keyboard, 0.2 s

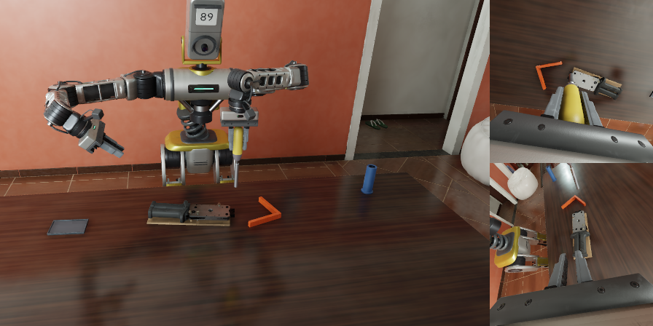R -367 551 1175, 70 66 27, 16 23 -96, 16. L 3 518 1183, 0 100 1, -99 0 -14, 31. Base. Camera 823, 2 44 90, 100 -5 0

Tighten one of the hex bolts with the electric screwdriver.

L> a41 f17 s5 q6 x10
